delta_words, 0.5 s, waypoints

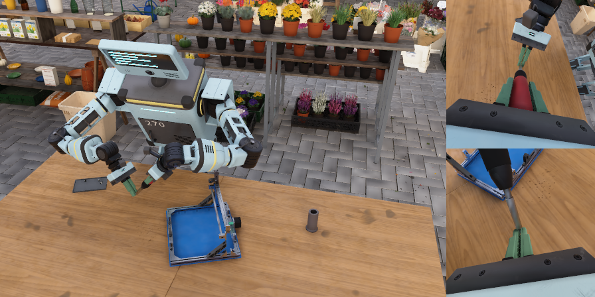R -393 1123 1464, 51 78 -36, -59 1 -81, 3. L -301 1003 1399, -54 76 37, 52 -5 85, 31. Base. Camera 1190, -1 53 85, 100 2 0

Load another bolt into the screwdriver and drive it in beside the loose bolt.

R right 1 up 1 near 1 tipaway 0 open 15 L down 1 away 1 tipaway 0 close 31
